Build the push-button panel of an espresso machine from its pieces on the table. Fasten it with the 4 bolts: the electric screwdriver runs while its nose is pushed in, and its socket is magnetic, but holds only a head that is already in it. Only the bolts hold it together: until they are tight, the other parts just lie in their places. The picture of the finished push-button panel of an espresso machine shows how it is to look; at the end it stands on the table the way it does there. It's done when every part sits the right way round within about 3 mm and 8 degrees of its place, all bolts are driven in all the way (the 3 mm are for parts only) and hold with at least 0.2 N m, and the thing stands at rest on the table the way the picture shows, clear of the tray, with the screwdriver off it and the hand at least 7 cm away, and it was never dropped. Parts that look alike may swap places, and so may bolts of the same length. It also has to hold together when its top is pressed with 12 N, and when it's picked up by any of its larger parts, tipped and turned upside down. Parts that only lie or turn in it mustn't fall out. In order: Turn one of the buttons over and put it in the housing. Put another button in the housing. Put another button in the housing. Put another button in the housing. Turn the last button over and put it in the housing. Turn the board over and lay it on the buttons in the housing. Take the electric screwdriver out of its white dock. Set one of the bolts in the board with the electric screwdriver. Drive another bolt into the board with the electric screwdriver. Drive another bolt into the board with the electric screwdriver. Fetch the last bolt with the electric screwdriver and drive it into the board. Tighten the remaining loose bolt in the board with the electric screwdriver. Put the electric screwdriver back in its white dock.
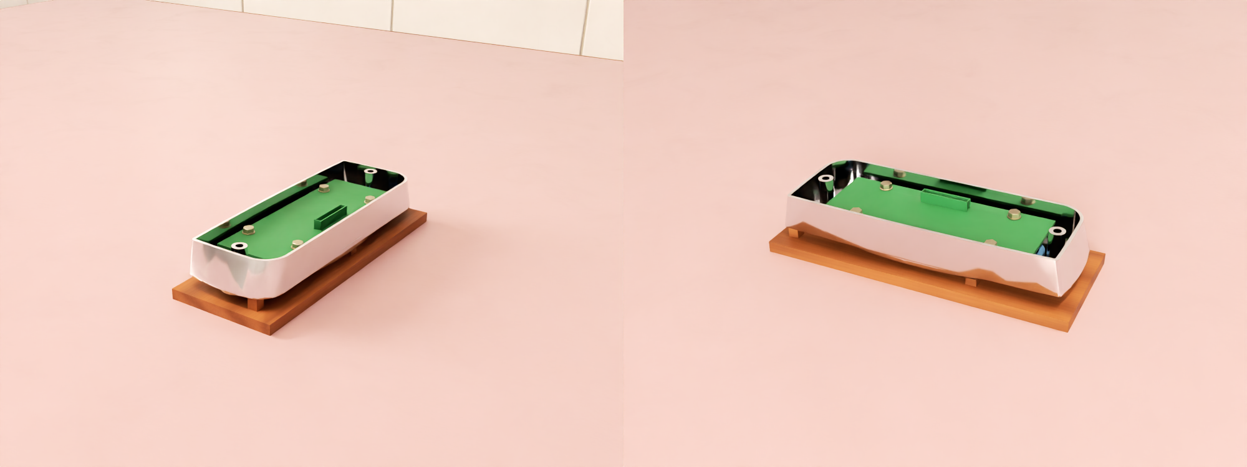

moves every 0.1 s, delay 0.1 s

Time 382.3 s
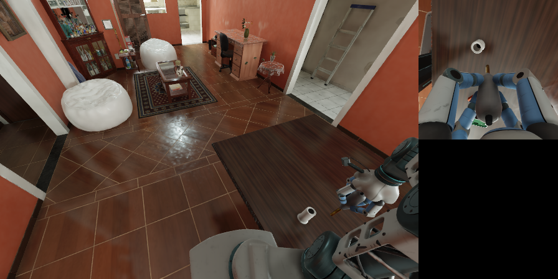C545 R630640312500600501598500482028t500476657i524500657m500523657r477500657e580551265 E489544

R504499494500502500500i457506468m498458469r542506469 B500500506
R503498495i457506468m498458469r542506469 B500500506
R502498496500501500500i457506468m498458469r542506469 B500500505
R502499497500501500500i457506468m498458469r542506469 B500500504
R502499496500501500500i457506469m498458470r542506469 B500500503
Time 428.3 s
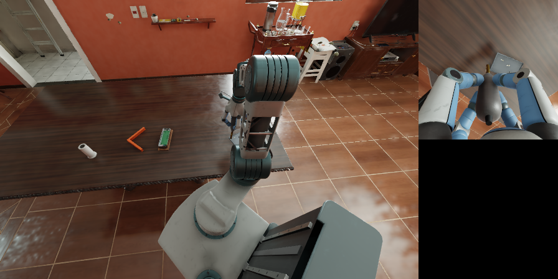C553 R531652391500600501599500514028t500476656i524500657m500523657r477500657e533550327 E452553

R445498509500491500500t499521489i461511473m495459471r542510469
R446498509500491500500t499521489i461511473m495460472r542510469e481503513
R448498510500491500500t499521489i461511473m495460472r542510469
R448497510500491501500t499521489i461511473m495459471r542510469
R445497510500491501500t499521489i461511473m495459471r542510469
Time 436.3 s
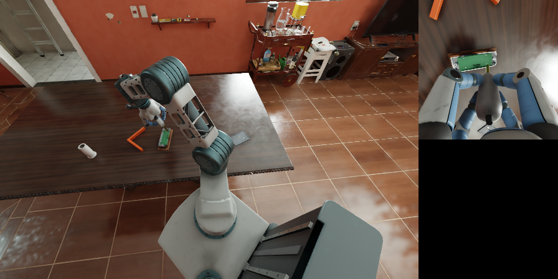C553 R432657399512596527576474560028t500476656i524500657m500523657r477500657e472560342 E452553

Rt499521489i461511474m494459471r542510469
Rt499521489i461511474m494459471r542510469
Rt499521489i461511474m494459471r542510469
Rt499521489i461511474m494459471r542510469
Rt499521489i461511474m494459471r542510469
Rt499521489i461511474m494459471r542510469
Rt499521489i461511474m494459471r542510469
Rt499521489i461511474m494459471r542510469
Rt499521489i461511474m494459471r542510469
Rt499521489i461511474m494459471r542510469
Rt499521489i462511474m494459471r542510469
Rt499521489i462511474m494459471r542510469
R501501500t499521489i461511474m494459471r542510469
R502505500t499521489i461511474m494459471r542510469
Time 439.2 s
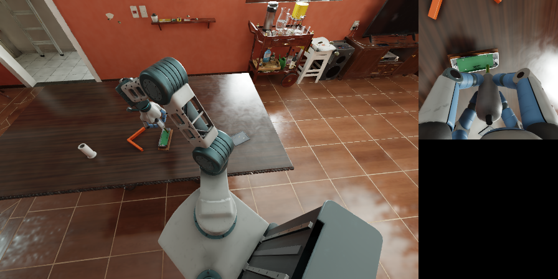C553 R432660399512595528576473560028t500476656i524500657m500523657r477500657e471561343 E452553

Rt499521489i462511474m494459471r542510469
Rt499521489i462511474m494459471r542510469
Rt499521489i462511474m494459471r542510469
Rt499521489i462511474m494459471r542510469
Rt499521489i462511474m494459471r542510469
Rt499521489i462511474m494459471r542510469
Rt499521489i462511474m494459471r542510469
Rt499521489i462511474m494459471r542510469
Rt499521489i462511474m494459471r542510469
Rt499521489i462511474m494459471r542510469
Rt499521489i462511474m494459471r542510469
Rt499521489i462511474m494459471r542510469
Rt499521489i462511474m494459471r542510469
Rt499521489i462511474m494459471r542510469
Rt499521489i462511474m494459471r542510469
Rt499521489i462511474m494459471r542510469
Rt499521489i462511474m494459471r542510469
Rt499521489i462511474m494459471r542510469
Rt499521489i462511474m494459471r542510469
Rt499521489i462511474m494459471r542510469
Rt499521489i462511474m494459471r542510469
Rt499521489i462511474m494459471r542510469
Rt499521489i462511474m494459471r542510469
Rt499521489i462511474m494459471r542510469
Rt499521489i462511474m494459471r542510469
Rt499521489i462511474m494459471r542510469
Rt499521489i462511474m494459471r542510469
Rt499521489i462511474m494459471r542510469
Rt499521489i462511474m494459471r542510469
Rt499521489i462511474m494459471r542510469
Rt499521489i462511474m494459471r542510469
Rt499521489i462511474m494459471r542510469
Rt499521489i462511474m494459471r542510469
Rt499521489i462511474m494459471r542510469
Rt499521489i462511474m494459471r542510469
Rt499521489i462511474m494459471r542510469
Rt499521489i462511474m494459471r542510469
Rt499521489i462511474m494459471r542510469
Rt499521489i462511474m494459471r542510469
Rt499521489i462511474m494459471r542510469
R501499499t499521489i462511474m494459471r542510469
R501500499t499521489i462511474m494459471r542510469
R501501500t499521489i462511474m494459471r542510469
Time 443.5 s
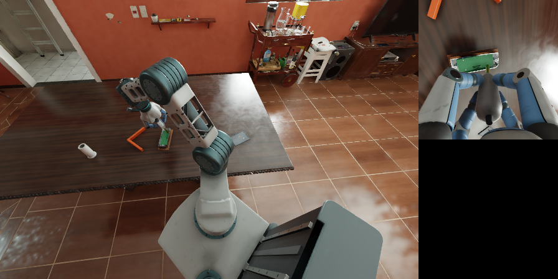C553 R432661399512595528576474560028t500476656i524500657m500523657r477500657e471561343 E452553

R500501500t499521489i462511474m494459471r542510469
R499499500t499521489i462511474m494459471r542510469
Rt499521489i462511474m494459471r541510469
R500499499t499521489i462511474m494459471r541510469
R500499500t499521489i462511474m494459471r542510469
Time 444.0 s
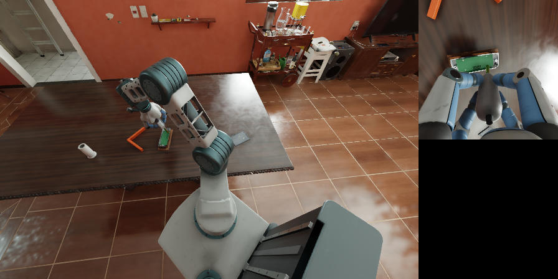C553 R432661399512595527576473560028t500476656i524500657m500523657r477500657e471561343 E452553

R499499501t499521489i462511474m494459471r542510469
R500499500t499521489i462511474m494459471r542510469
R502500499t499521489i462511474m494459471r541510470
R501499498t499521489i462511474m494459471r541510470
R499499499t499521489i462511474m494459471r542510469
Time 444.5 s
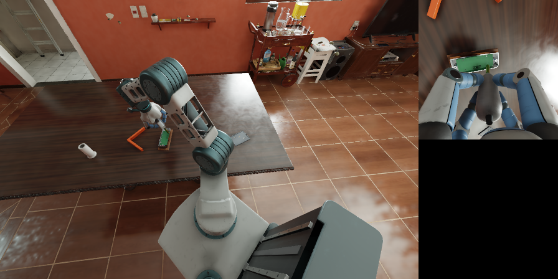C553 R432661399512595528576473560028t500476656i524500657m500523657r477500657e471561343 E452553

R500499503497500502500t499521489i462511474m494459471r542510468
R503498507493500503500t499521489i462511474m494459471r542510469
R506497510491500504500t499521489i462511474m494460472r541510470
R506497512491500504500t499521489i462511474m494460472r541510469
R505497512491500505500t499521489i462511474m494460472r542510469
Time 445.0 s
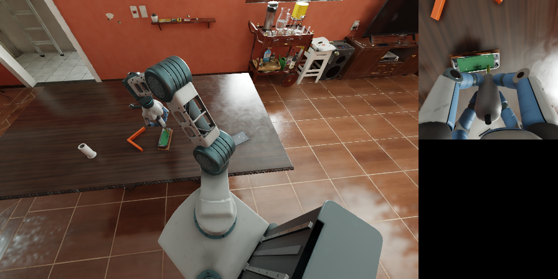C553 R433660402507598517577484562028t500476656i524500657m500523657r477500657e474562348 E452553

R506498513491500505500t499521489i462511474m494459471r542510469
R506498513491500504500t499521489i462511474m494460471r541510469
R506499513492500504500t499521489i462511474m494460472r541510470
R504499509495500503500t499521489i462511474m494459471r541510469
Rt499521489i462511474m494459471r541510470
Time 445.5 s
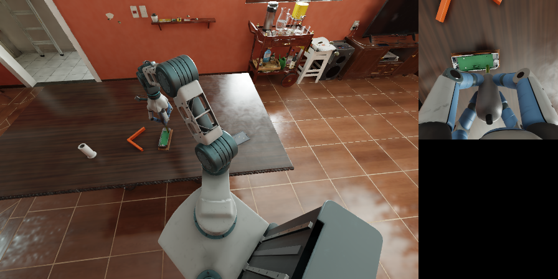C553 R436660407501600504577497564028t500476656i524500657m500523657r477500657e477564354 E452553

R500500500t499521489i462511474m494459471r541510470
Rt499521489i462511474m494459471r541510469
Rt499521489i462511474m494459471r541510470
Rt499521489i462511474m494459471r541510470
Rt499521489i462511474m494459471r541510470
Rt499521489i462511474m494459471r541510470
Rt499521489i462511474m494459471r541510470
Rt499521489i462511474m494459471r541510470
Rt499521489i462511474m494459471r541510470
Rt499521489i462511474m494459471r541510470
Rt499521489i462511474m494459471r541510470
Rt499521489i462511474m494459471r541510470
Rt499521489i462511474m494459471r541510470
Rt499521489i462511474m494459471r541510470
Rt499521489i462511474m494459471r541510470
Rt499521489i462511474m494459471r541510470
Rt499521489i462511474m494459471r541510470
Rt499521489i462511474m494459471r541510470
Rt499521489i462511474m494459471r541510470
Rt499521489i462511474m494459471r541510470
Rt499521489i462511474m494459471r541510470
Rt499521489i462511474m494459471r541510470
Rt499521489i462511474m494459471r541510470
Rt499521489i462511474m494459471r541510470
Rt499521489i462511474m494459471r541510470
Rt499521489i462511474m494459471r541510470
Rt499521489i462511474m494459471r541510470
Rt499521489i462511474m494459471r541510470
Rt499521489i462511474m494459471r541510470
Rt499521489i462511474m494459471r541510470
Rt499521489i462511474m494459471r541510470
Rt499521489i462511474m494459471r541510470
Rt499521489i462511474m494459471r541510470
Rt499521489i462511474m494459471r541510470
Rt499521489i462511474m494459471r541510470
Rt499521489i462511474m494459471r541510470
Rt499521489i462511474m494459471r541510470
Rt499521489i462511474m494459471r541510470
R500502500t499521489i462511474m494459471r541510470
R500503500t499521489i462511474m494459471r541510470
R500504500t499521489i462511474m494460471r540510471
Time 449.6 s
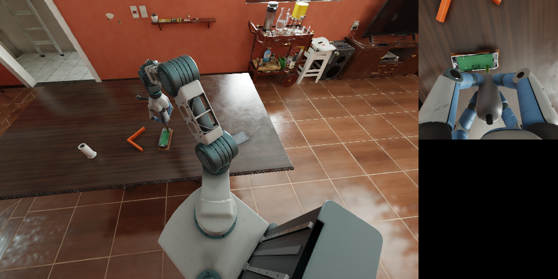C553 R436660408500600503577498564028t500476656i524500657m500523657r477500657e478565356 E452553

R500505500t499521489i462511474m494460472r540510471
Rt499521489i462511474m494460471r540510471
R500504499t499521489i462511474m494459471r540510471
Rt499521489i462511474m494459471r540510471
Rt499521489i462511474m494460472r540510471
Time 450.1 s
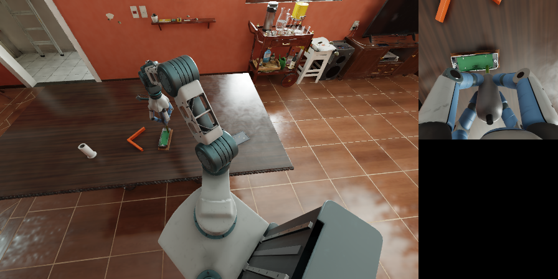C553 R436660408500600503577498563028t500476656i524500657m500523657r477500657e478565356 E452553

Rt499521489i462511474m494460472r540510471
Rt499521489i462511474m494460472r540510471
Rt499521489i462511474m494460472r540510471
Rt499521489i462511474m494460472r540510471
Rt499521489i462511474m494460472r540511471
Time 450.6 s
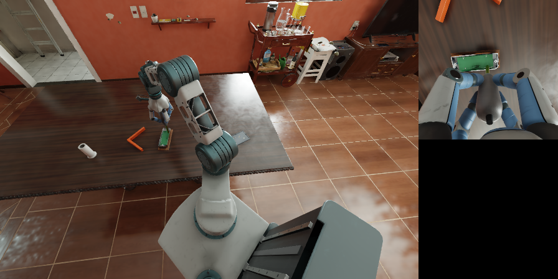C553 R436660408500600503577498563028t500476656i524500657m500523657r477500657e478565356 E452553

Rt499521489i462511474m494460472r540510471
Rt499521489i462511474m494460471r540510471
Rt499521489i462511474m494460471r540510471
R500501500t499521489i462511474m494460472r540510471
R500500500t499521489i462511474m494460472r540510471
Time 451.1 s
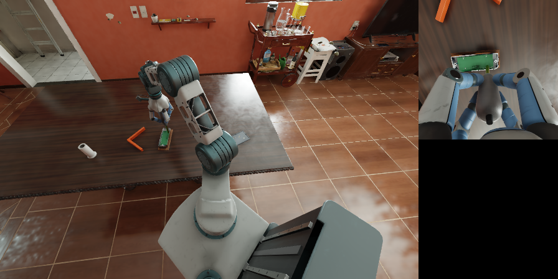C553 R436660408500600503577498564028t500476656i524500657m500523657r477500657e478565356 E452553

R500499500t499521489i462511474m494460472r540510471
Rt499521489i461511474m494460472r541510471
R500500500t499521489i461511474m494459471r541510470
Rt499521489i461511474m494459471r541510471
Rt499521489i461511473m494460471r541510470
Rt499521489i461511474m494460472r540510471
Rt499521489i461511474m494460472r540510471
Rt499521489i461511473m494459471r541510470
Rt499521489i461511473m494459471r541510470
R500501500t499521489i461511473m494460471r541510470
Rt499521489i461511474m494460472r540510471
R500502500t499521489i461511474m494460472r540511471
Rt499521489i461511474m494460472r540510471
R500503500t499521489i461511473m494460471r541510470
Rt499521489i461511474m494460472r541510471
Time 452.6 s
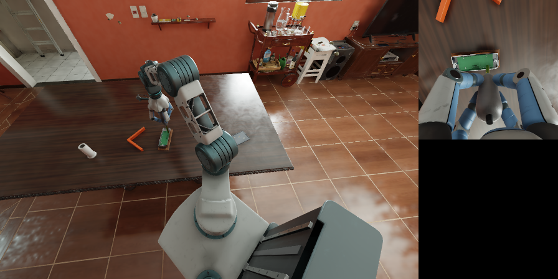C553 R436660408500600503577498563028t500476656i524500657m500523657r477500657e478565356 E452553

Rt499521489i461511474m494460472r540511471
Rt499521489i461511474m494460472r540511471
Rt499521489i461511473m494460471r540511471
Rt499521489i461511474m494460472r540510471
R500501500t499521489i461511474m494460472r540510471
R500500500t499521489i461511474m494460472r540510471
R500499500t499521489i461511474m494460472r541510471
Rt499521489i461511473m494460471r541510470
Rt499521489i461511473m494459471r541510470
Rt499521489i461511473m494459471r540510471
Rt499521489i461511474m494460472r540510471
Rt499521489i461511474m494460472r541510471
Rt499521489i461511473m494460471r541510470
Rt499521489i461511473m494459471r541510470
Rt499521489i461511473m494459471r540510471
Rt499521489i461511473m494460471r540510471
Rt499521489i461511474m494460472r541510471
